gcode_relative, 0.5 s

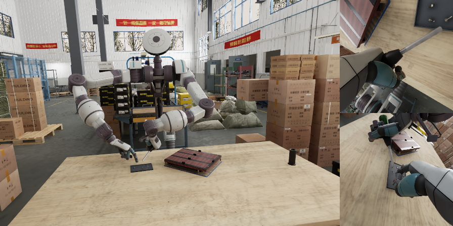R 519 -292 48, 0 0 -100, 23 97 0, 0, tips 44 95 117, 40 136 150, 8 50 80. L 349 -118 87, -82 -37 -43, -1 -74 67, 0, tips 47 -76 128, 30 -50 82, 8 -50 81. Base. Camera 1887 -155 630, -97 13 -19, 14 99 -3

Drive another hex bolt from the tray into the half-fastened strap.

T1 G91 G1 X-2.9 Y-0.1 Z-1.9 A0.2 B0.2 C-0.9 S0.0
T2 G91 G1 X0.4 Y5.1 Z-20.4 A-0.8 B-0.8 C-2.2 S0.0
